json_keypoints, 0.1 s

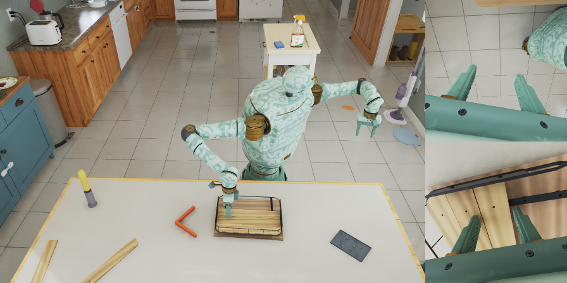R 227 -528 46, 9 -11 -99, -68 72 -14, 53. L 429 301 182, 0 0 -100, -87 -49 -1, 62. Base. Camera 1038 -1284 1305, -61 51 -60, 66 75 -4
{"right": {"points": [215.8, -515.4, 165.1, 251.2, -554.7, 51.3, 201.8, -501.8, 41.1]}, "left": {"points": [428.6, 301.0, 301.8, 393.2, 281.4, 181.6, 464.9, 321.5, 182.0]}, "base": [0.0, 0.0, 0.000]}

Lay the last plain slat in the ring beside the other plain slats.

{"right": {"points": [218.2, -515.4, 182.4, 253.2, -555.0, 68.6, 204.3, -501.7, 58.5]}, "left": {"points": [428.5, 301.0, 301.9, 393.1, 281.4, 181.7, 464.9, 321.6, 182.1]}}
